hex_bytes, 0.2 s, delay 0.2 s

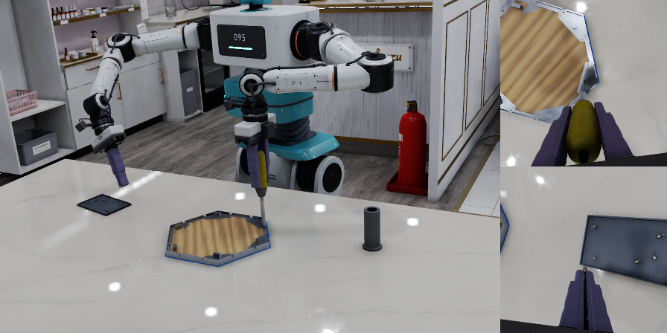R -437 658 1779, 29 87 -41, -67 48 56, 2. L -15 579 1514, 1 100 0, 54 0 84, 34. Base. Camera 721, -2 34 94, 100 7 0

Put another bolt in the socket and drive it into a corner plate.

73E7EA7B49298A45B5FFF8058038057F37EE769D01800800800
